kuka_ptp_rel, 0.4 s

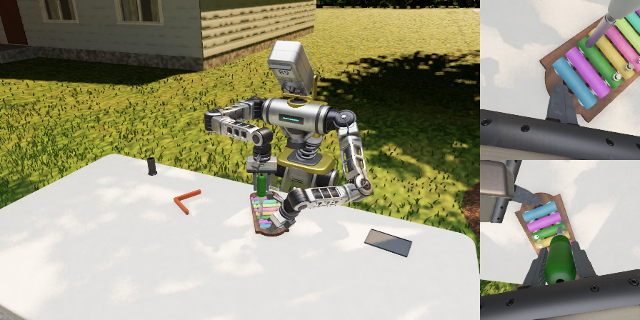R joints 94 7 -88 83 -87 93 48, 432 36 159, 0 -1 -100, 48 -88 1, 36. L joints 47 29 -42 79 -101 91 110, 483 115 29, -12 -52 -85, -97 23 -1, 0. Torso joints 338. Base. Camera 1456 612 835, -75 -50 -43, -54 84 -2

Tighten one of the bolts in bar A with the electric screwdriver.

R: PTP_REL {A1 -0.01, A2 -0.03, A3 -0.01, A4 -0.12, A5 -0.01, A6 -0.01, A7 -0.09}
R: GRIP(26.1)
